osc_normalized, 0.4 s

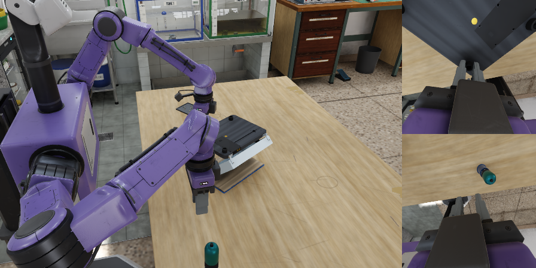R 401 -298 263, 0 1 -100, 0 -100 -1, 30. L 509 141 193, 0 0 -100, -45 -89 0, 18. Base. Camera 292 -844 827, 17 82 -55, 98 -22 -1

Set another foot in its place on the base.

[0.000, 0.000, 0.000, 0.000, 0.000, 0.000, 0.37, 0.001, 0.004, -0.012, 0.000, 0.000, 0.000, 0.75, 0.000, 0.000, 0.000]
